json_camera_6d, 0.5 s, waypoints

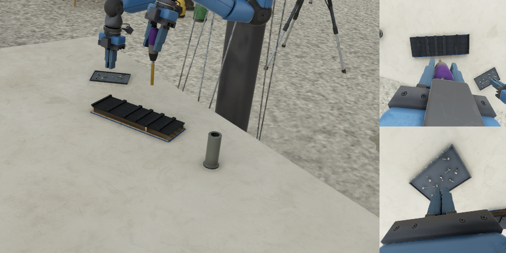R -311 -241 1779, -14 90 42, 87 31 -39, 7. L -120 -261 1462, -32 92 21, -73 -38 57, 38. Base. Camera 735, 9 -87 -48
{"right": {"position": [-0.311, -0.241, 1.779], "rotation": [0.479, -0.308, 0.822, 0.867, 0.312, -0.388], "gripper": 0.007}, "left": {"position": [-0.120, -0.261, 1.462], "rotation": [-0.606, -0.024, -0.795, -0.730, -0.382, 0.567], "gripper": 0.038}, "base": [0.000, 0.000, 0.000]}

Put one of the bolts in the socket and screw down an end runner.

{"right": {"position": [-0.310, -0.203, 1.804], "rotation": [0.323, -0.322, 0.890, 0.936, 0.248, -0.250], "gripper": 0.008}, "left": {"position": [-0.120, -0.262, 1.462], "rotation": [-0.606, -0.023, -0.795, -0.730, -0.382, 0.567], "gripper": 0.028}, "base": [0.000, 0.000, 0.000]}
